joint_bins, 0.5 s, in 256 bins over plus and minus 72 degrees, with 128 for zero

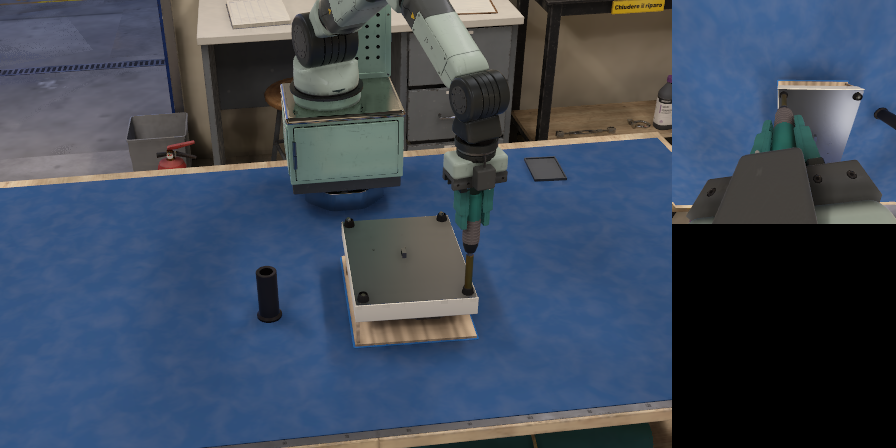R joints -17 48 1 71 -1 61 9, 569 158 247, 0 1 -100, 16 -99 -1, 30. Camera 1823 -196 1024, -85 8 -52, 11 99 -3

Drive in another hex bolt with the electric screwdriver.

127 115 129 140 128 129 128 53
